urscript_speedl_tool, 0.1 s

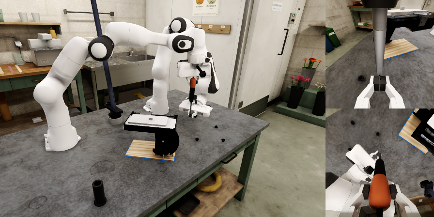R 177 304 1064, 0 100 0, -93 0 -36, 34. L 183 521 1076, -47 27 -84, -87 0 49, 2. Camera 649, 1 41 91, 100 -2 0

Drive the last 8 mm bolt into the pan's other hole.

speedl(in_tool([-0.001, 0.002, -0.016, 0.00, 0.00, 0.00]), a=5) # right
rq_move(178) # right
speedl(in_tool([0.000, 0.000, 0.000, 0.00, 0.00, 0.00]), a=5) # left
rq_move(255) # left
